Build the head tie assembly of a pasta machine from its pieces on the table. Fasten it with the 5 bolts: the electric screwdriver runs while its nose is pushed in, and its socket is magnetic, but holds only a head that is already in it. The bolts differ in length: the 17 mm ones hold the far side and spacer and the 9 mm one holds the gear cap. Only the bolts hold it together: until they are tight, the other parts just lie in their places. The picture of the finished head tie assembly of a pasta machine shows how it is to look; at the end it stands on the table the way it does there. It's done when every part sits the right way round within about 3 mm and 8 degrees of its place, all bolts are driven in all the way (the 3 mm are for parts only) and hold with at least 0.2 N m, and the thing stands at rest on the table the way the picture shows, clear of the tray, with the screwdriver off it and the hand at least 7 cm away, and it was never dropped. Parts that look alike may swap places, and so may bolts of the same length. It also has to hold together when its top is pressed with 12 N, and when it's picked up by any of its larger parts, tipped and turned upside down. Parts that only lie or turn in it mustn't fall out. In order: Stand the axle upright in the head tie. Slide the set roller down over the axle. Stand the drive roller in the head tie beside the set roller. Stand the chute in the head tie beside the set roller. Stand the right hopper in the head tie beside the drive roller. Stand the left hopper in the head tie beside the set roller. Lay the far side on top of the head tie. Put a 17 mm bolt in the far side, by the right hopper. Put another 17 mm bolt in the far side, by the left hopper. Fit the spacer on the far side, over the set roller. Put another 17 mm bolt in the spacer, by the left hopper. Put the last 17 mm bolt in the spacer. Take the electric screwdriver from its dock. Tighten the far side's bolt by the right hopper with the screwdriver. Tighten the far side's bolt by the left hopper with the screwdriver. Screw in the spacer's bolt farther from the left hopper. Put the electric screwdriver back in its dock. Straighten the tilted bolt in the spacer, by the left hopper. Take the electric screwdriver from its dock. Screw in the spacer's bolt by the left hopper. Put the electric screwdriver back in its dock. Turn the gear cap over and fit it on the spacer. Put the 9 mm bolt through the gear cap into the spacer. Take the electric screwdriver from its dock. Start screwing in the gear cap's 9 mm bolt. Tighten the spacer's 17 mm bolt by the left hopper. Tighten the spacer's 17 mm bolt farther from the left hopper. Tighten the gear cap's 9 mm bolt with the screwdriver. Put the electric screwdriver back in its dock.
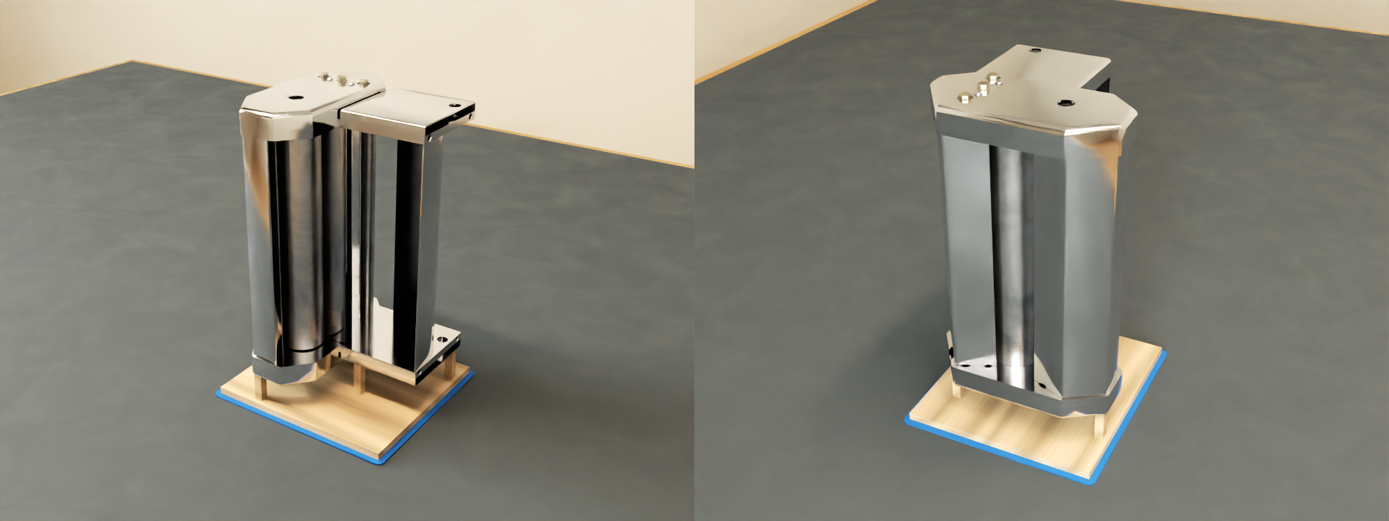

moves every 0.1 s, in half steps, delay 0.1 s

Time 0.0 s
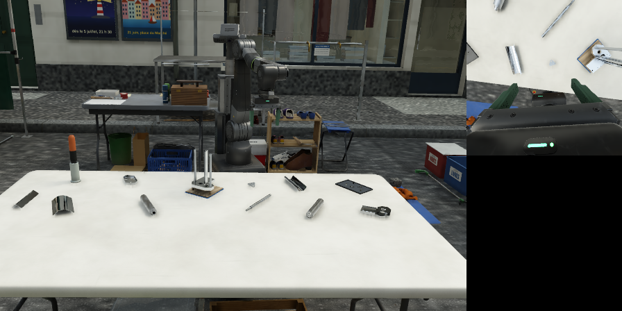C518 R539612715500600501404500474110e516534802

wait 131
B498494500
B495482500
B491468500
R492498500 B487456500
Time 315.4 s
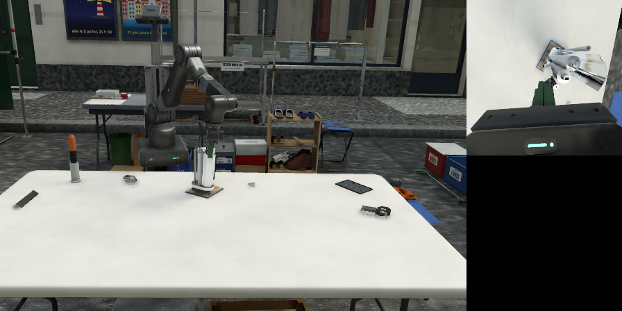C518 R479640682490599508493492599000e450539752

R492502506498500496500
R496502506498490498500
R494502506498500498500
R492502508498510496500
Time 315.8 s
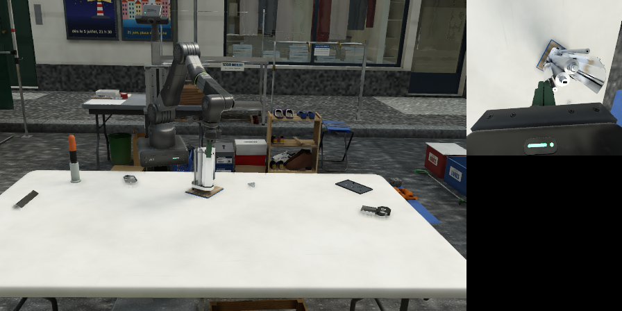C518 R478640683494600506493494600000e448537753

R492502506498500496500
R494502504498490496500
R494502504498496496500
R492502506498508498500
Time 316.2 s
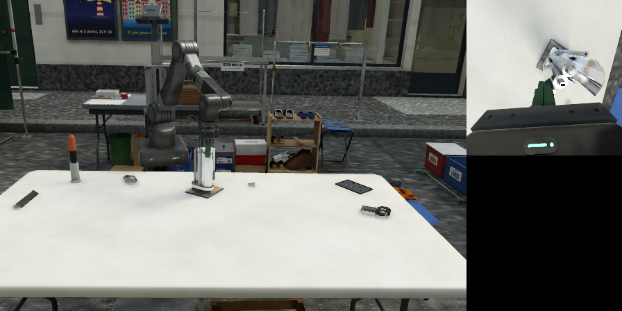C518 R477640684497600504493496600000e446534755

R492502506498506498500
R494502502500498500500
hold
R498502500
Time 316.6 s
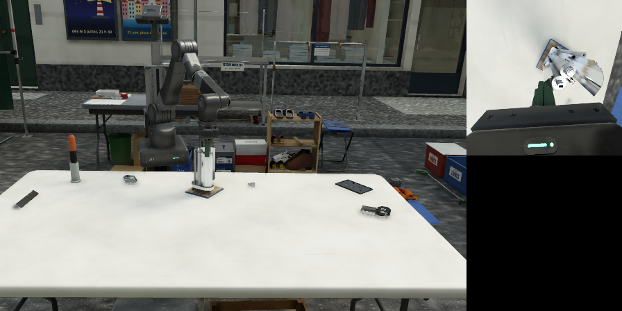C518 R476640684498600503494496600000e445534755

hold
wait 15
R496502500500498500500
R498502500500496500500
hold
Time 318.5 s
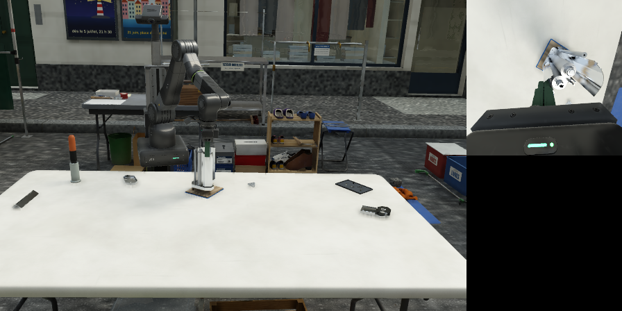C518 R476640684498600504493496600000e445534755

R496502502500506500500
R496502502500508500500
R496504500500498500500
R498504500500494500500
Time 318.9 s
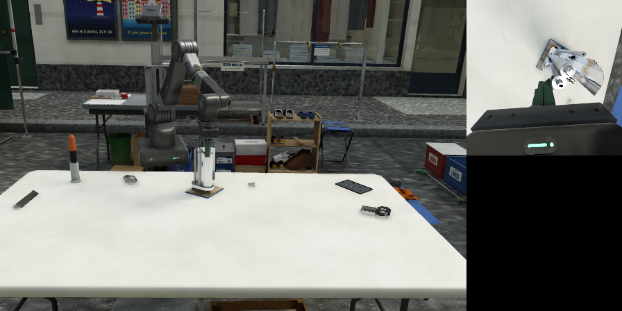C518 R476640684498600504495496600000e445534755

R496502502500504500500
R496502502500508500500
R496504502500502500500
R498504500500496500500
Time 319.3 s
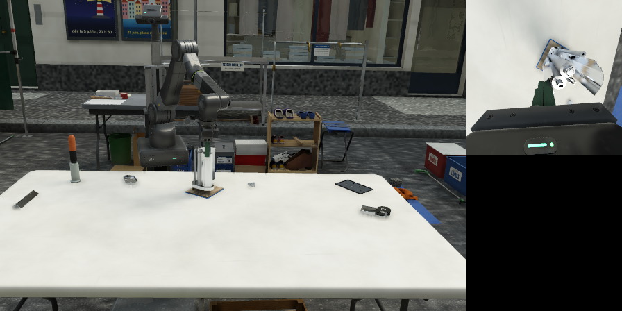C518 R476640684498600503496497600000e445534755

hold
hold
R496502500
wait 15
R496500502
R496496500
R502496500502500504500
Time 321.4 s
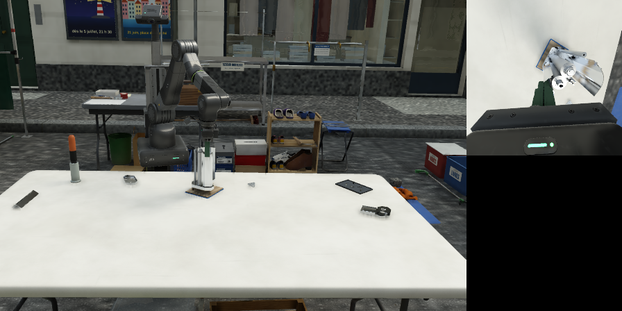C518 R476640684498600504495496600000e445534755

R508496496505500510500
R514498495507500514500
R516498493507500516500
R516498495509500514500
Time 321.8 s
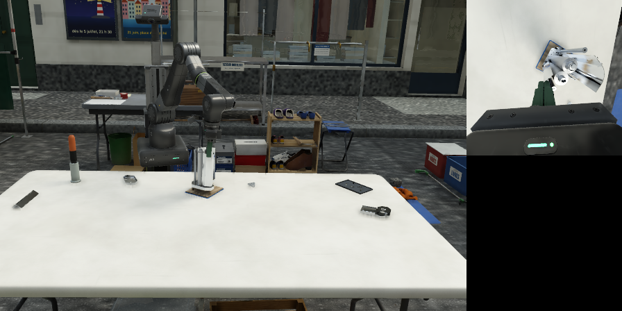C518 R479639683489599508495491600000e450538752

R516498493509500514500
R514498493509498514500
R516500495509498514500
R512500497507500510500
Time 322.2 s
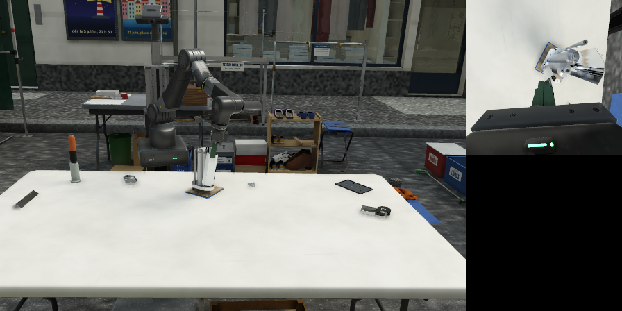C518 R482639681480597514495485599000e454543749

R504498500502500506500
hold
hold
hold
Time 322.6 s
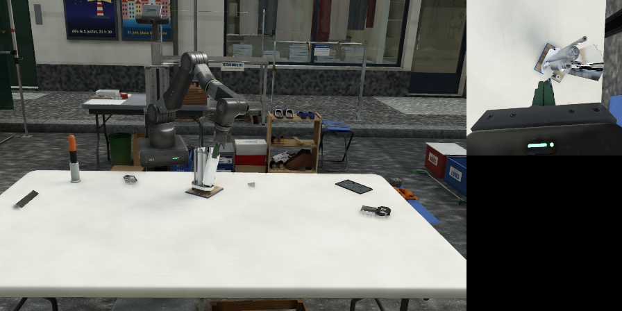C518 R484639681477596515496483599000e457546747

hold
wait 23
R496500502500500502500
R498500500498500502500
R498502500498500502500
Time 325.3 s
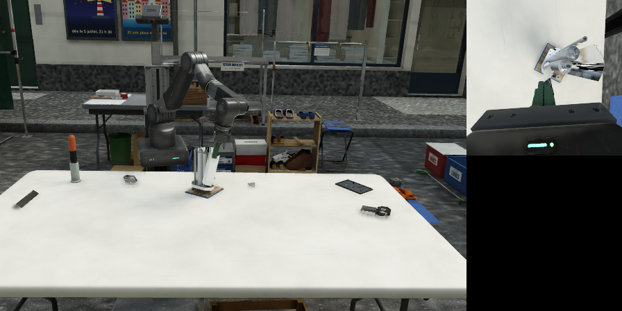C518 R484640681476596515496484599000e457546747

R498502502498500502500
R498502502
R498498502
hold
hold
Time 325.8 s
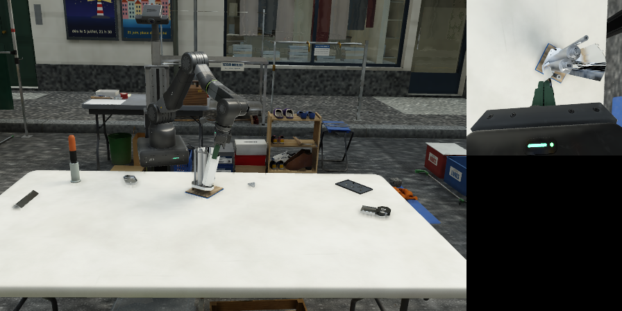C518 R484640681475596514496485599000e458547747

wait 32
R498500502
R500502502
R502504504
R502502502
R498502498
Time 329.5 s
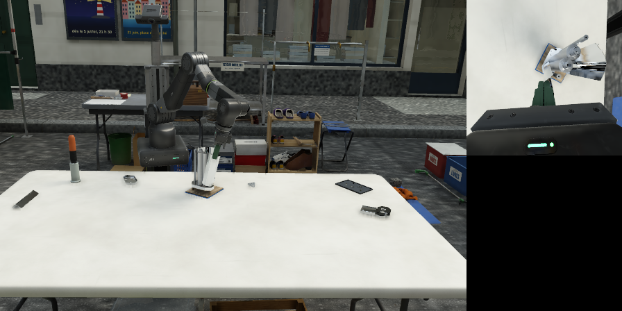C518 R484640681475596514496485599000e458547747

R494502496
hold
R496502500
R500502502
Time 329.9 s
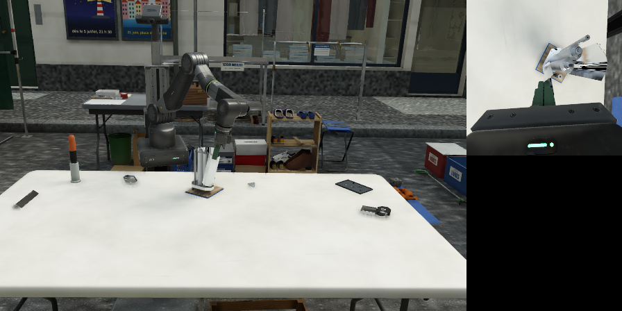C518 R484640680476596514496485599000e458547747

R504502502
R504502502
R502502500
R498502498
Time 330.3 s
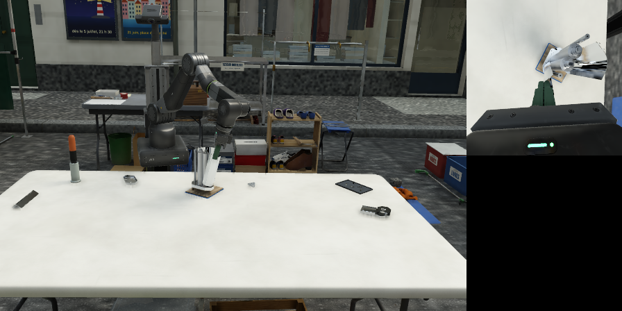C518 R485640680475596514496485599000e459548747

R496502496
R494500496
R498500498
R502502500
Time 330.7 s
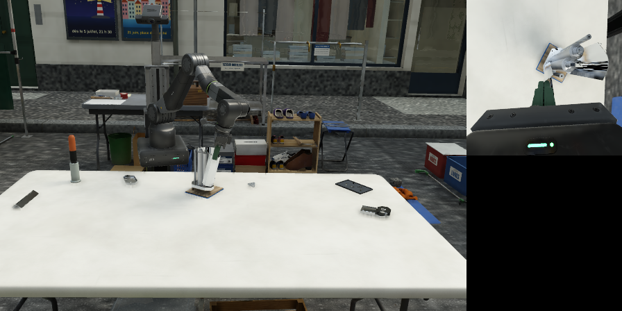C518 R484641679475596514496484599000e459548746

R506502502
hold
hold
R498500498
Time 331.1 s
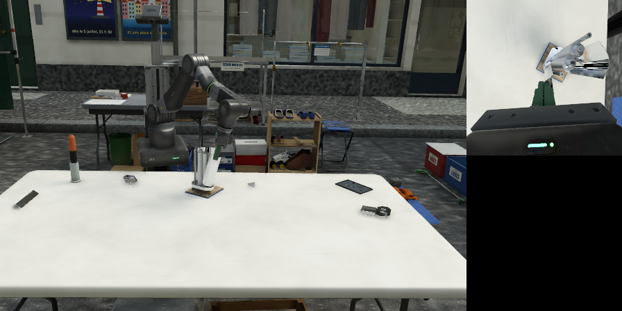C518 R485641679475596514496484599000e459549746

R494500498498500496500
R490500503
R486500509494500492500
R483500513491500488500
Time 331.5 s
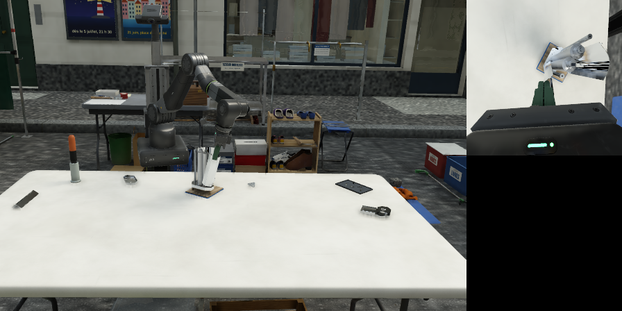C518 R484641679477596513496485599000e458548746

R483500517491500486500
R485502515493498488500
R487504511493494490500
R486504507494494492500
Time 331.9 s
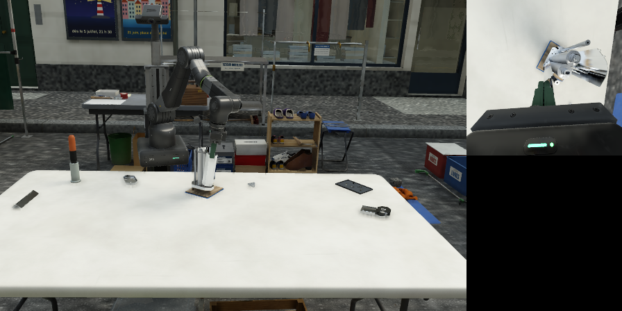C518 R481640682487599507493492599000e452540751

R486504507496504494500
R486504507498512496500
R490502505498502496500
R494502504496490498500
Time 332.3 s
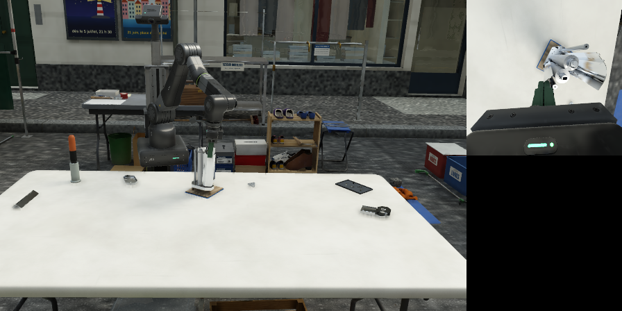C518 R479640683491599506497494600000e450538753

R494502506496498498500
R490502507498510498500
R492502504498502496500
R494502504496488496500
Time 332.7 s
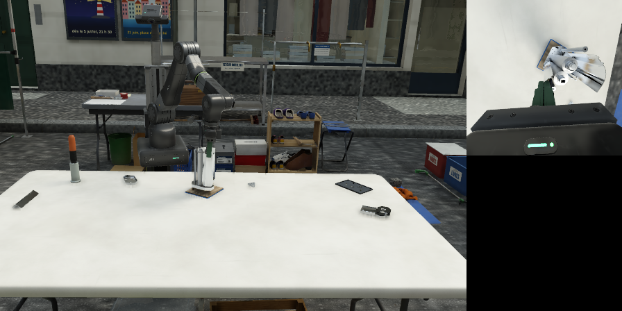C518 R478640683494600504495496600000e447535754

R494502506496494496500
R492502506498508498500
R494502504
R496502502498500500500
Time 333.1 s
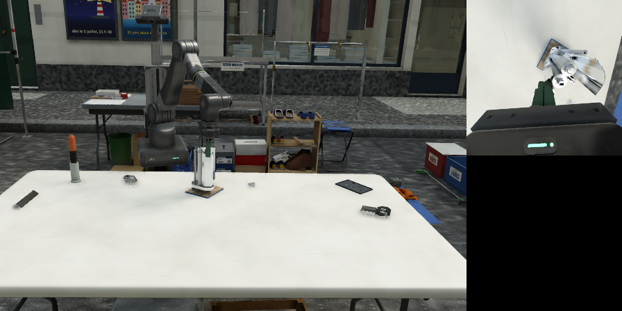C518 R477640684497600502496498600000e446534755

hold
hold
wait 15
R498502502500498502500
R498502502500496502500
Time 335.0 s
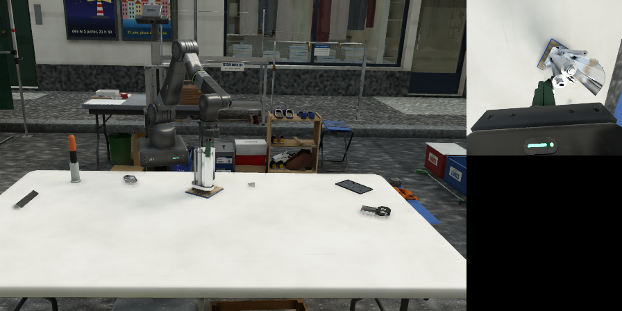C518 R477640684497600502494498600000e446534756

R498502502498494502500
R498502502498500500500
R496502504500510500500
R498502502500504502500
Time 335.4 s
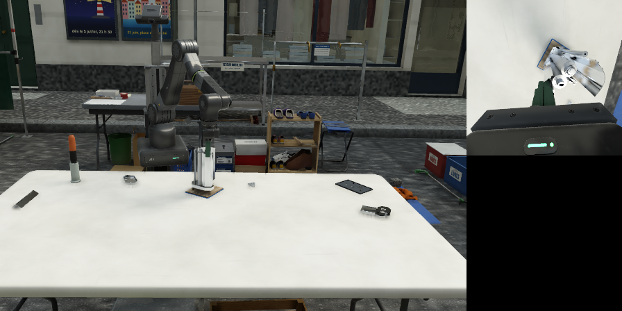C518 R477640684497600502494498600000e446534756

R500504500500492502500
R498504502500496502500
R496502504498508500500
R496502504498506500500
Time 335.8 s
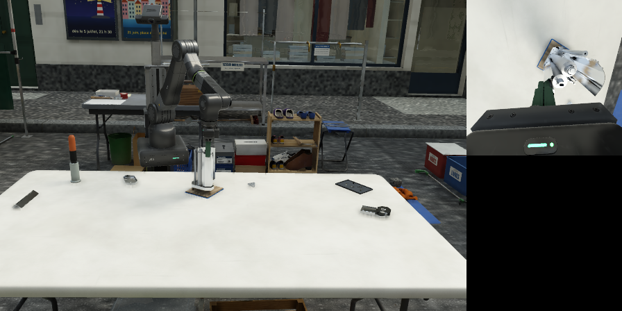C518 R477640684497600502494498600000e446534755

R498502502500498502500
R500504500500496502500
hold
hold
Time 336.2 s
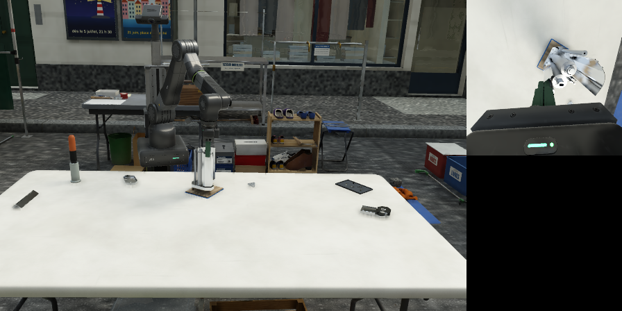C518 R477640684497600502495498600000e446534756

hold
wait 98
R498502502
R498498502
R500496502500498502500
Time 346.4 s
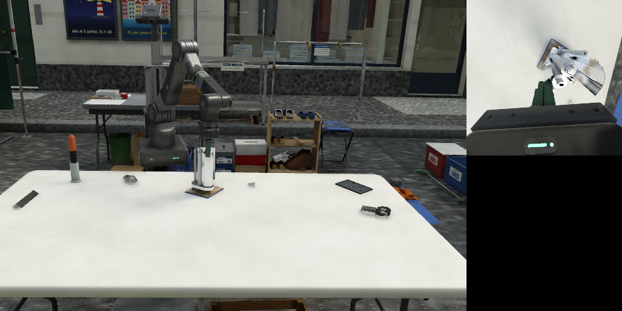C518 R477640684497600502495498600000e446534756

R508496498502498508500
R514498495505500512500
R516500493507500514500
R514500493507500514500
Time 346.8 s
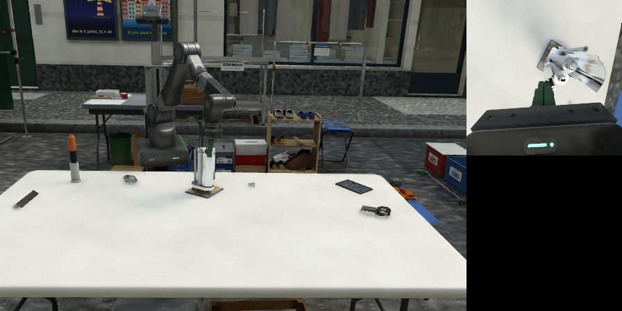C518 R479640683490599505494495600000e449536754

R516500493507500514500
R516500495507500514500
R516500493507498512500
R514498493505498510500
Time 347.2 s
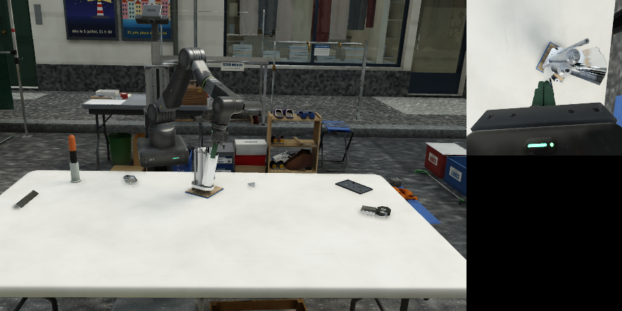C518 R483640681479597511495488599000e456544749

R506498498502500506500
R500498500
hold
hold
R498498502
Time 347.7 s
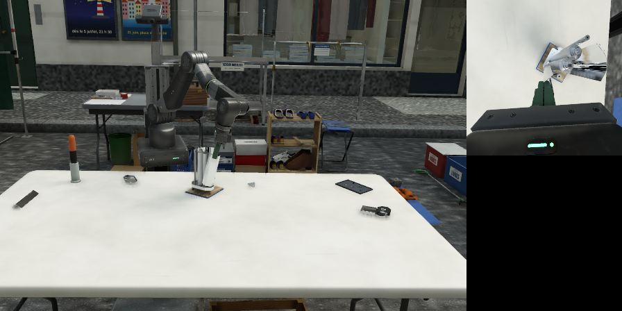C518 R484640681476596512495487599000e458546748

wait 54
R498496498
R500496496
R500496498502502500500
hold
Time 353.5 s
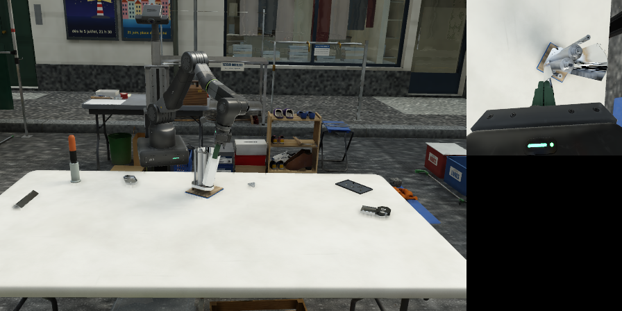C518 R485640680476596512495487599000e458546748

hold
R496498502
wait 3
R498500502
R498502502498498500500
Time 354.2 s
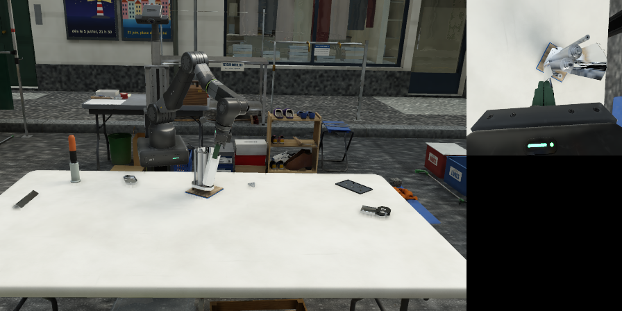C518 R485640680476596513496486599000e458546747

R498504502
hold
R498502500
R498498500
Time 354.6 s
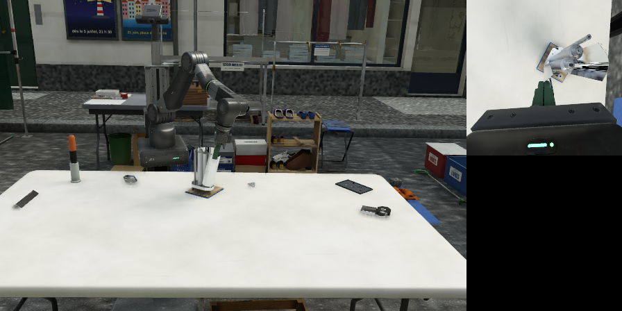C518 R485640680476596512495487599000e458546748

hold
hold
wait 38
R496500502
R496500500
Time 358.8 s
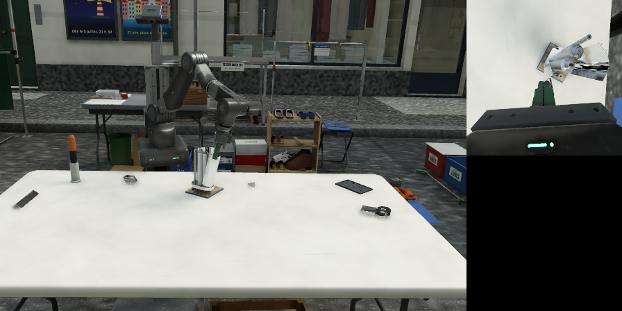C518 R485640680476596512495487599000e458546748

R498500500
hold
R500500504
R498500502
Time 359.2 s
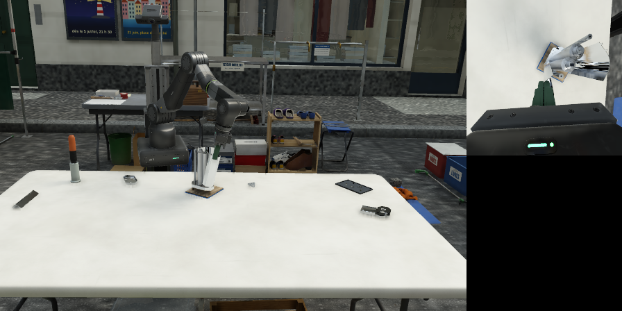C518 R485641680476596512495487599000e458547747

R498498498
R498498500
R500500502
hold
